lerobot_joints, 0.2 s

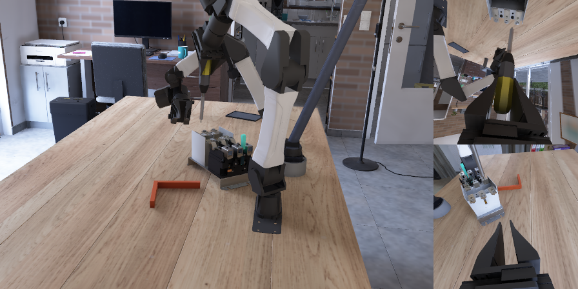R joints 4 30 98 72 27 63, 370 -110 890, -21 88 -43, 96 27 9, 17. L joints 47 -9 76 67 82 -7, 268 49 1072, 38 -61 -70, 85 53 0, 30. Camera 65 1336 1302, 12 -94 -33, -99 -14 3
{"right_j1.pos": 3.7, "right_j2.pos": 29.5, "right_j3.pos": 98.1, "right_j4.pos": 72.3, "right_j5.pos": 26.9, "right_j6.pos": 62.5, "right_grip.pos": 23, "left_j1.pos": 47.5, "left_j2.pos": -8.8, "left_j3.pos": 76.5, "left_j4.pos": 67.1, "left_j5.pos": 82.4, "left_j6.pos": -7.3, "left_grip.pos": 40}

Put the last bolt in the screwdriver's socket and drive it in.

{"right_j1.pos": 3.7, "right_j2.pos": 29.5, "right_j3.pos": 98.1, "right_j4.pos": 72.4, "right_j5.pos": 26.9, "right_j6.pos": 62.4, "right_grip.pos": 23, "left_j1.pos": 49.2, "left_j2.pos": -13.2, "left_j3.pos": 77.7, "left_j4.pos": 71.7, "left_j5.pos": 87.0, "left_j6.pos": -2.7, "left_grip.pos": 27}
